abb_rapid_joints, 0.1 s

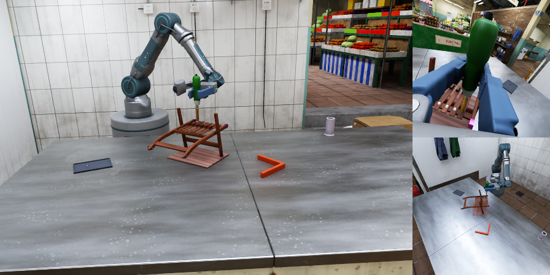R joints -58 32 112 -92 84 -37, 517 319 254, 89 -45 -6, -45 -89 0, 25. Torso joints 55. Base. Camera 1924 324 534, -95 3 -32, 5 100 -3
MoveAbsJ [-58.3,31.5,111.6,-92.0,84.4,-36.8], vmax, fine, tool0;
g_MoveTo 25.2;
Set_torso [54.5];
Set_base [0.0,0.0,0.0];

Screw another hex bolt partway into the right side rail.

MoveAbsJ [-58.4,31.4,111.8,-91.9,84.4,-36.8], vmax, fine, tool0;
g_MoveTo 0.0;
